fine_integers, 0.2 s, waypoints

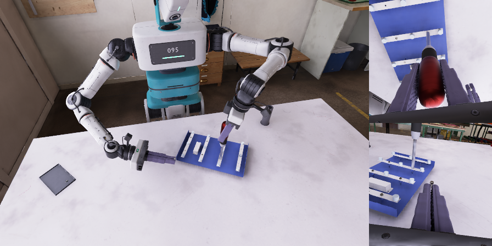R 488 -71 84, 25 95 -21, 97 -26 0, 2. L 482 144 189, -14 -25 -96, 87 -49 0, 34. Base. Camera 1037 -87 801, -73 10 -68, 17 98 -4
48775,-7078,8440,-15713,-12112,-12694,165,48208,14376,18886,25652,15101,-3728,3450,0,0,0

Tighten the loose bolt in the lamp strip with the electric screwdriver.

48816,-7057,8409,-15719,-12109,-12684,26,48308,14558,18471,25771,15080,-3542,2454,-2,1,0
